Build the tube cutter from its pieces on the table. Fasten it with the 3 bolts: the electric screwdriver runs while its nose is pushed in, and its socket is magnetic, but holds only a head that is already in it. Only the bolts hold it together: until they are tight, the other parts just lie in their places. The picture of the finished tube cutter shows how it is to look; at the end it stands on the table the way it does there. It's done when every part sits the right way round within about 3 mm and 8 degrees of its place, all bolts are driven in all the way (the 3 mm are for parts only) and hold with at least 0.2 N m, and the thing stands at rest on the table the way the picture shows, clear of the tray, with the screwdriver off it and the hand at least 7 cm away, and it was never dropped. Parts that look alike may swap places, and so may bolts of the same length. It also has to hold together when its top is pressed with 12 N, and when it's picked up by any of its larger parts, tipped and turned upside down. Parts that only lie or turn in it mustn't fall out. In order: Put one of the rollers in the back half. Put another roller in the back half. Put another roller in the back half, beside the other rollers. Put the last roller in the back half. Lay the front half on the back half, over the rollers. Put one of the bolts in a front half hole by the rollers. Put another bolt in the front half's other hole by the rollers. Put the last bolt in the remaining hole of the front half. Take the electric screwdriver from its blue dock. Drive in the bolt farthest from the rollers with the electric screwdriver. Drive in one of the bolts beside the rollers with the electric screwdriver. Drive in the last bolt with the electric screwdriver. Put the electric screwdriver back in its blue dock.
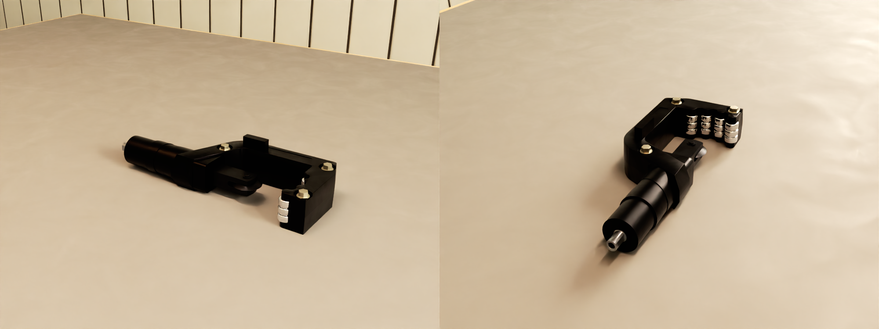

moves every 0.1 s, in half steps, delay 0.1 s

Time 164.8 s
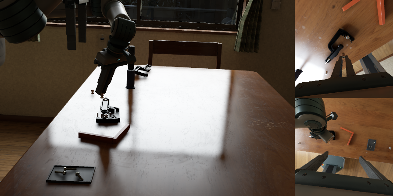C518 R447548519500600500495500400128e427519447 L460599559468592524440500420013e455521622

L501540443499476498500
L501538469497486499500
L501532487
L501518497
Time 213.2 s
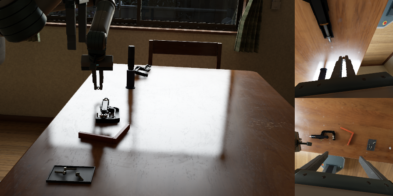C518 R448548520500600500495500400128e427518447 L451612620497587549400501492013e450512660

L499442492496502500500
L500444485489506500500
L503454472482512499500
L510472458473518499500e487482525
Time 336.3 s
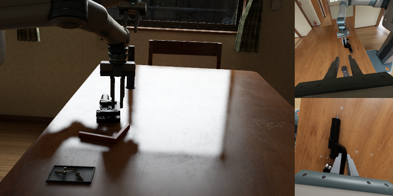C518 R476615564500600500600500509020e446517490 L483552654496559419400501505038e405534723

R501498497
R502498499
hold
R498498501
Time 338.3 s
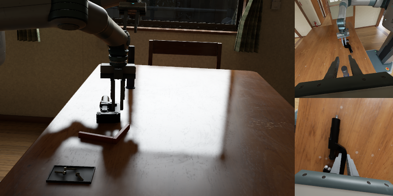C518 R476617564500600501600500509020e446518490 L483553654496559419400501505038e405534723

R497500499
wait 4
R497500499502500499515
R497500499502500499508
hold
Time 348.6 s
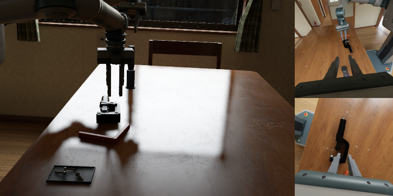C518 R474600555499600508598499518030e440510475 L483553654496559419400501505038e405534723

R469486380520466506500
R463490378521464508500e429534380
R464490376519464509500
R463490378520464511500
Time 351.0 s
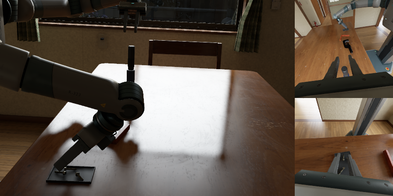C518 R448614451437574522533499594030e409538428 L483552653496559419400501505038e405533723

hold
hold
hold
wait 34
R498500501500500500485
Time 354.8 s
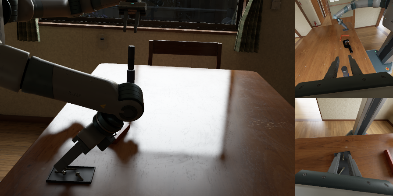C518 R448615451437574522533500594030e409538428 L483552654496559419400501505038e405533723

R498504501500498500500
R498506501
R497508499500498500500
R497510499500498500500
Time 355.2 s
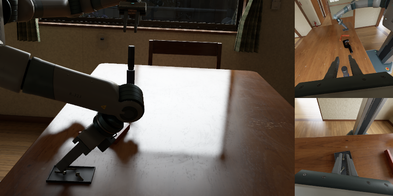C518 R448615451437574522532500595015e410539429 L483552654496559419400501505038e405533723

R497510499
R497510499500504500500
R497508497500514500500
R496506495500520500500
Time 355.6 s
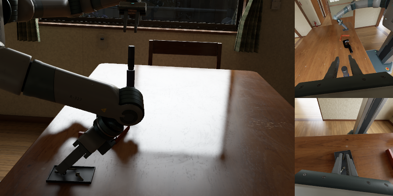C518 R448617451437574522533500595015e410540429 L483552654496559419400501505038e405533723

R496504495500522500500
R498504496500516500500
R499508498
R499510498
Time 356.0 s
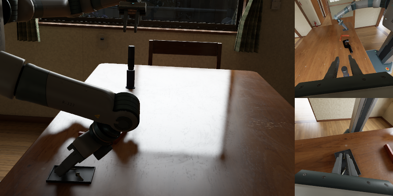C518 R448619450440574529543500590015e408541427 L483552653496559419400501505038e405533723

R497512499
R498498501
R497498499
hold
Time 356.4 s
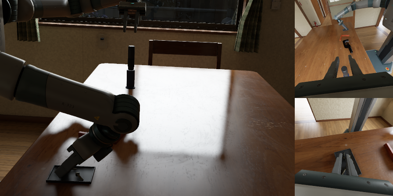C518 R448619450440574530544500590015e408542428 L483552654496559419400501505038e405533723

hold
hold
hold
hold
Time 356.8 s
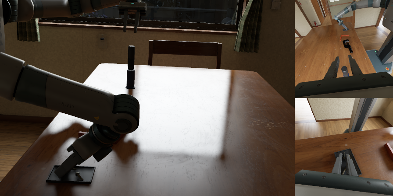C518 R448619450440574530544500590015e408542427 L483552653496559419400501505038e405533723

hold
R497500499499500498485
hold
hold
hold
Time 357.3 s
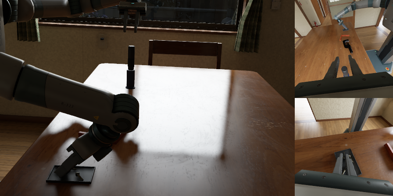C518 R448619450440575529544500590011e407541427 L483552654496559419400501505038e405533723

hold
R497492499
R496482500
R496464500
R498452501
R498456501
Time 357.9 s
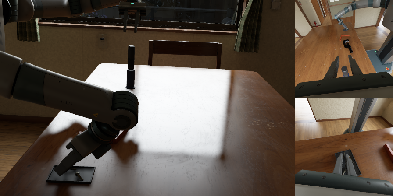C518 R448617450440575529544500590011e406540426 L483552653496559419400500505038e405533723

R498474501501500502500
hold
hold
hold
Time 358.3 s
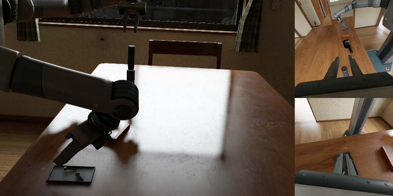C518 R448611450440574529544500590011e406538426 L483552654496559419400501505038e405533723

hold
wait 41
R498492501
R500484500
R501468502499500498500
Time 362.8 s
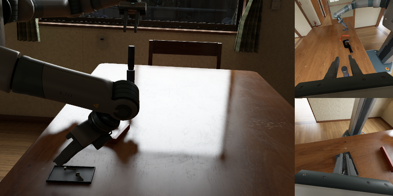C518 R448611450440574529544500590011e406538426 L483552653496559419400501505038e405533723

R501454506498502496500
R506448524496504491500e492468492
R510450546493506485500
R520460574490506478500
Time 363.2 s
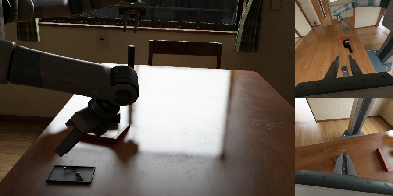C518 R449604452443577529545500589011e404535424 L483552653496559419400501505038e405533723

R525472596485508472500
R530478611483512466500e500472500
R531480620480512465500
R534480621479514463500
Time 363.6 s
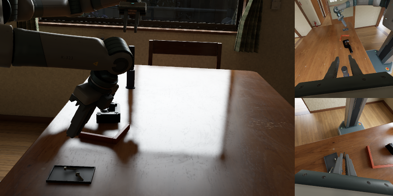C518 R453599469459588523549501587011e402529423 L483552654496559419400500505038e405533723

R536484620479512463500e533472525
R537488617480512465500
R538492614480512465500
R536496615478512466500e566474560
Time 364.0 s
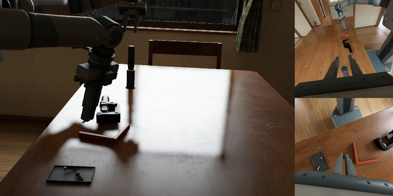C518 R460596490480597512556501583011e407524426 L483552654496559419400500505038e405533723

R537500617476512467500
R535504618475512468500
R534506616475510468500
R533510612475510468500
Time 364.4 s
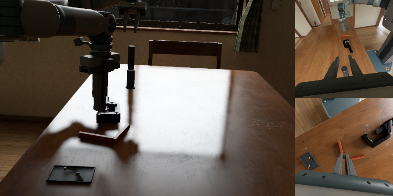C518 R467597511501600498562501578011e420519439 L483552654496559419400500505038e405534723

R531508609475510468500e587480627
R531510609475512468500
R532514611475510469500
R527522600478508475500
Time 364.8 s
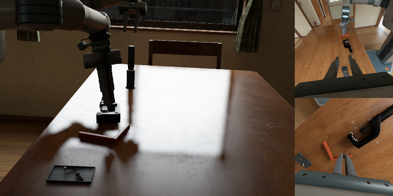C518 R473599531519596481568501574011e435516461 L483552654496559419400501505038e405533723

R520528579482506480500
R511530550489506485500
R504528524494504492500
R501518508
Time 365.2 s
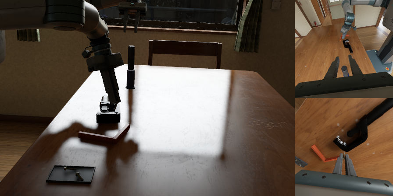C518 R476604545529591470571501571011e445518483 L483552654496559419400500505038e405533723

hold
hold
R497500499
hold
hold
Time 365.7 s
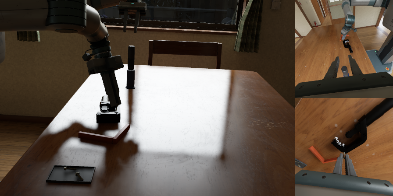C518 R477606546530590469571501570011e446519486 L483552654496559419400501505038e405533723

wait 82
R499504498
R501508497500498500500
R501510497
R499508498
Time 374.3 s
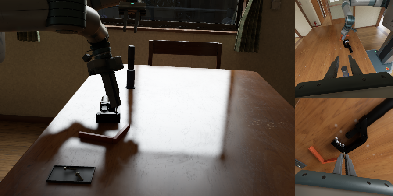C518 R477607545530590469571501571011e446520486 L483552654496559419400501505038e405533723

R499506498
R499504498
R501502497498500496500
R501502497496500495500
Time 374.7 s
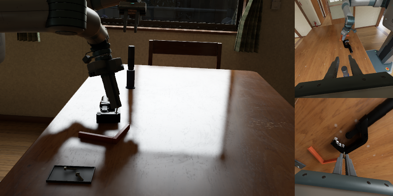C518 R477608545530590469570501571011e446521486 L483552654496559419400501505038e405533723

R500502500491500491500e506496528
R499500503487500486500
R497500503483500481500
R495502502483500481500
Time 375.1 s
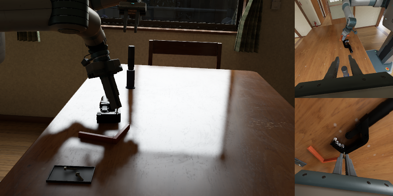C518 R477609545535586464571501571011e447520490 L483552654496559419400500505038e405533723

R495502502484500483500
R495502502484500483500
R495502502485500487500
R495504502
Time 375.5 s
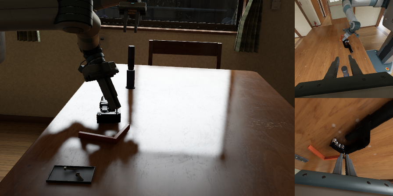C518 R477609546544578455571501571011e448521498 L483552654496559419400500505038e405533723

R496506502496500495500
R497506499
R497504499
hold
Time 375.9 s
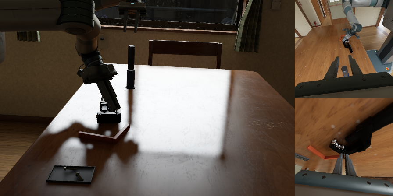C518 R476611546546575453571501571011e449522502 L483552654496559419400501505038e405533723

R497500499
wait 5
R498498501500500500515
R498498501500500500506
hold
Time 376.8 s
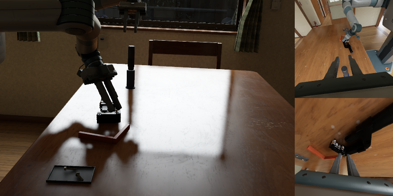C518 R476611546546575453571501571026e449522502 L483552654496559419400501505038e405533723

hold
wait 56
R497492497
R497482497
R497466493
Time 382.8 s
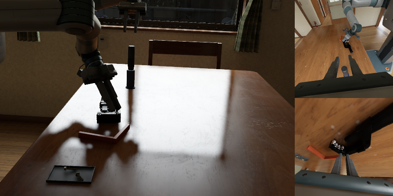C518 R476611546546575453571501571017e449522502 L483552654496559419400501505038e405533723

R493452485500500500513
R491448465
R490450439500502500500
R484462411500504500500
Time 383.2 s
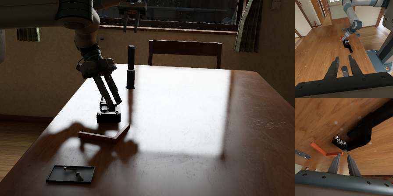C518 R476604544546575453571501571030e448517499 L483552654496559419400501505038e405533723

R478472387e473470400
R473480372500504500500
R472482364499506498500
R474484363
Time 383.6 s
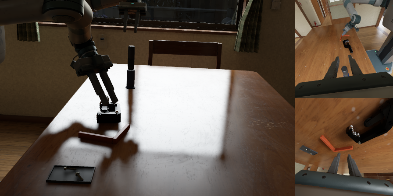C518 R473598526546575452572501570030e443511482 L483552654496559419400501505038e405533723

R478486367500506500500
R479490369500506500500
R475498371500506500500e431494390
R475506371
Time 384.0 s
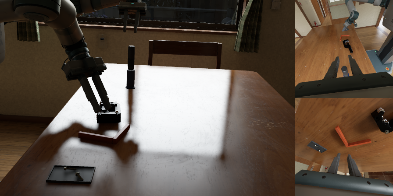C518 R469596502545575451574500567030e433509459 L483552654496559419400501505038e405533723

R477512370497504499500
R476514368497506499500
R474512367
R474512367500506500500e387540393
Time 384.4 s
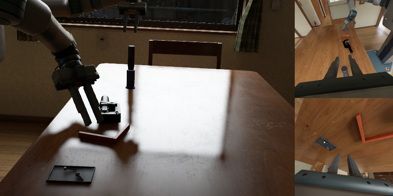C518 R465598479544574449576500565030e419510439 L483552654496559419400501505038e405533723

R474516367
R476526383500504500500e390564415
R482534405499504498500
R487548436
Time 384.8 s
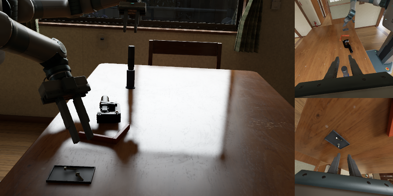C518 R461601456542575448577500563030e398517421 L483552654496559419400501505038e405534723

R493560466
R496558486e501544497
R497548497
R497530499e504532500
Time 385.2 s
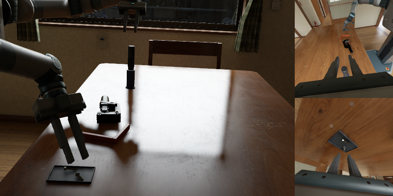C518 R460611448542574447578500562030e392526417 L483552654496559419400501505038e405534723

hold
hold
hold
hold
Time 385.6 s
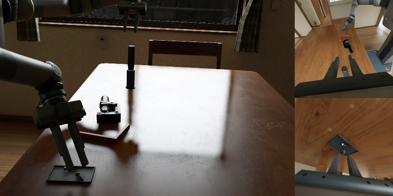C518 R460615448542574447578500562030e392529417 L483552653496559419400501505038e405533723

hold
hold
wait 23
R497500499500500500485
R497504499
